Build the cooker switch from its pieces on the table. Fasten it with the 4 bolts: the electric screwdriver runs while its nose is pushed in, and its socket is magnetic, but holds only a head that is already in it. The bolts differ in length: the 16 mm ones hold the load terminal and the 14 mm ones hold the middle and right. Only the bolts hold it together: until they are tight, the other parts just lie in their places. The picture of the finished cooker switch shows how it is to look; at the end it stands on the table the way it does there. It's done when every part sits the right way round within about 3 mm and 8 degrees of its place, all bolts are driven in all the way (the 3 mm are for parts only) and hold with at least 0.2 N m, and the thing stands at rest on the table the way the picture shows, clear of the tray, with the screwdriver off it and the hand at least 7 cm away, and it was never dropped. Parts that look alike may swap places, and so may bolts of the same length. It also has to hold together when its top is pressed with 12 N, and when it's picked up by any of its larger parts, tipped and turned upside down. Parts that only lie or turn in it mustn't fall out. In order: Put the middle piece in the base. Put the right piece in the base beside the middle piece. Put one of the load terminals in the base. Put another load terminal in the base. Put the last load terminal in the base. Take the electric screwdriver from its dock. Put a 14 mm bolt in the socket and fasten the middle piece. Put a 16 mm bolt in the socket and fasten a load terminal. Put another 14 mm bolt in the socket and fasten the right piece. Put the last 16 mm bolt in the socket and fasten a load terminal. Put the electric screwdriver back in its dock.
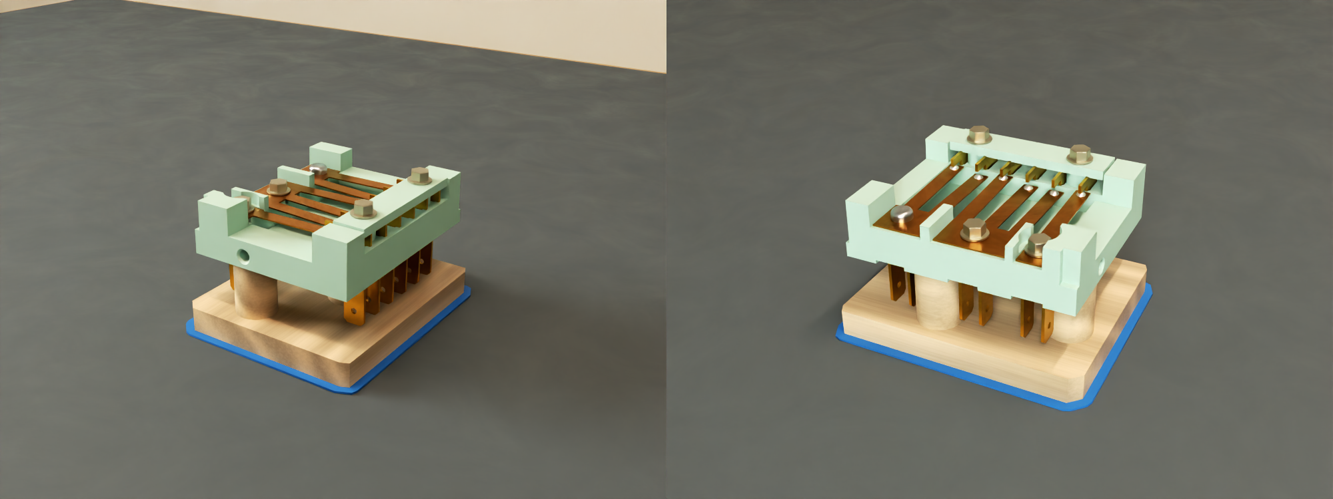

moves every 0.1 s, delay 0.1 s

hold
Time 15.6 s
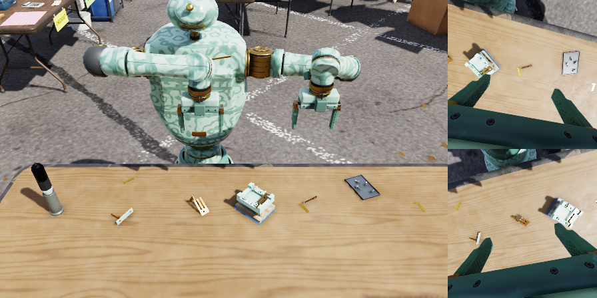C539 R482661471500600500600500501110e410605480 L571660473500600501600500501110e608634528

hold
hold
L500499501
hold
R500499501
L500500500
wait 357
B500501500
B499505500
B497512500
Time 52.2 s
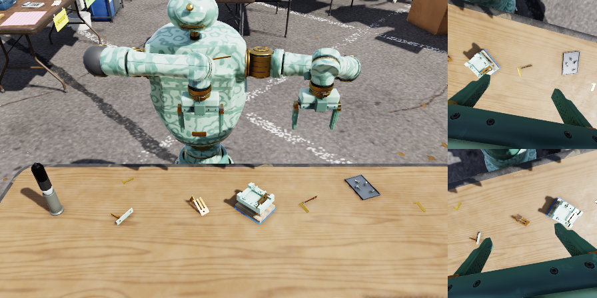C539 R483661471500600500600500501110e411605481 L571660473500600501600500501110e609634528

R501500501 B496519500
B495525501
B494531501
B492536500
B491541500
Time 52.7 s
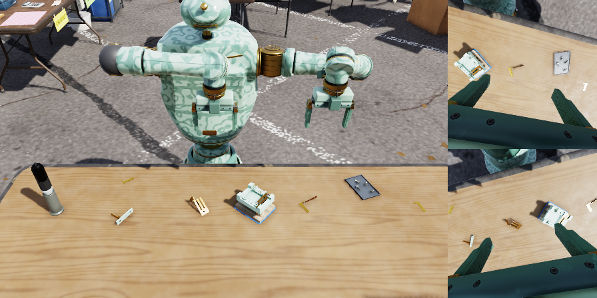C539 R497661474500600500600500501110e425605484 L586660476500600501600500501110e623634531

B491544501
B491547501
B490548501
B489550500
B490550500
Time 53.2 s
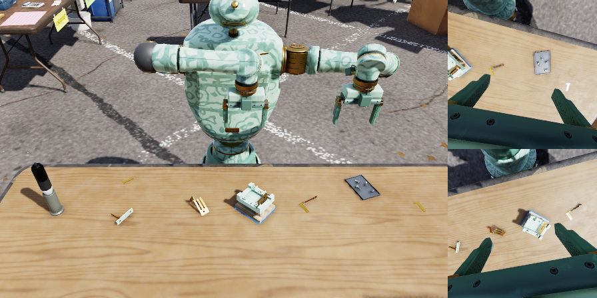C539 R522661480500600500600500502110e450605489 L611660482500600501600500501110e648634537

B490548501
B490546501
B491542501
B492539500
B493534500
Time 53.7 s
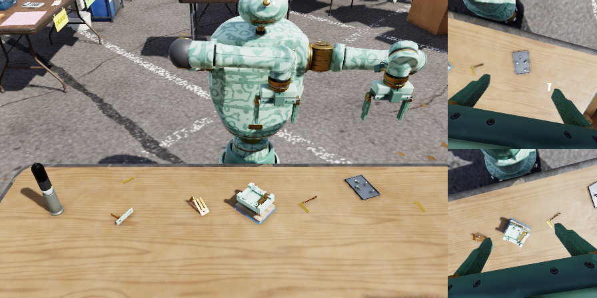C539 R546661485500600500600500502110e474605494 L635660488500600501600500501110e672634542

B494529501
B496522501
B497516500
B498509500
hold
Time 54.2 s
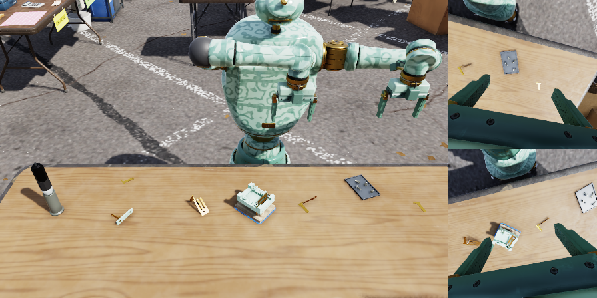C539 R557661487500600500600500502110e485605496 L646660490500600501600500502110e683634545

hold
hold
hold
hold
hold
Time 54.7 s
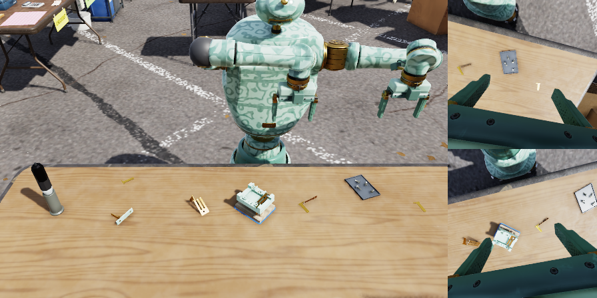C539 R557661487500600500600500502110e485605496 L646660490500600501600500502110e683634545

hold
hold
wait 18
R500500500500500500482 L500500500500500500482
R495502499501504501500 L498502498498503501500
R489506496501509501482 L495505493495508502464
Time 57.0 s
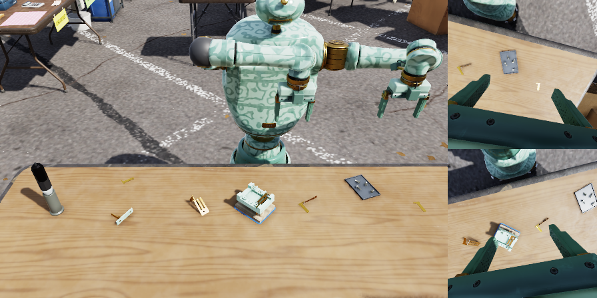C539 R556661487500600501600500500092e484606496 L645660490499600500600501500110e683634545

R479512492502518502500 L490511487491515503500e502506505
R469519488504527504482 L484517481486522504460
R463524486505533506500 L481521477481527504460
R463525485504535507482 L479524475479529504468
R462525483503536508500 L480524475478529502500
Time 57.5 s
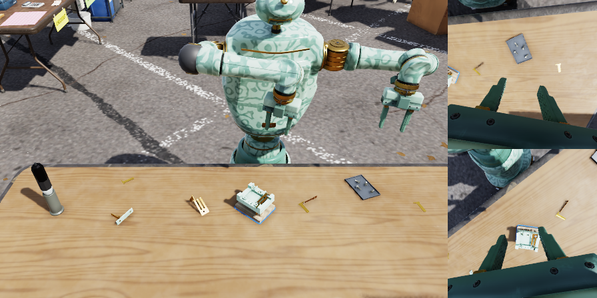C539 R540672480494599509588509453038e474612494 L637670479489597477592501461038e684640548

R459525482503536509482 L481522476476529500482
R457527482503536510500 L480520475475528497500
R459528483502535511500 L479519475474527496500
R459528483501535512500 L478520476474526494500
R459527483500535513500 L480520478474524493500
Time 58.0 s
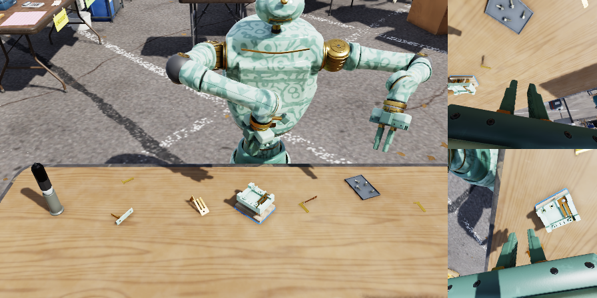C539 R519686471485597520537525410020e465620494 L627681466474581447561471426020e685644553

R461527483499535513500 L480518485482521491500
R462528482499534514500 L480516494491517488500
R461526480499533515500 L480512503503513486500
R459524479498533516500 L480510512514510484500
R457524480497533517500 L481507517521509483500e483504455
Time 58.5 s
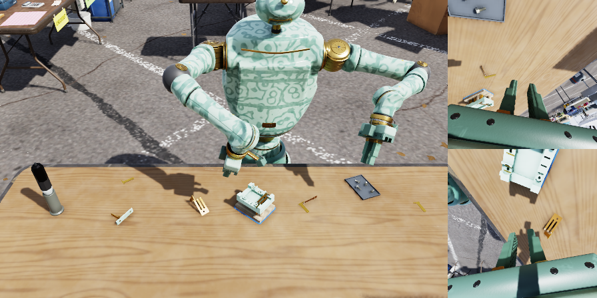C539 R498701460477592532469524408020e463628493 L616689464475583450528457415020e681650543

R457524481496532517500 L483505519524509483500
R460523483496530517500 L484503520524509484500
R465521485496527516500 L484503520524509485500
R475515489496520512500 L486502517521508487500
R485509493497512508500 L489501513517507490500
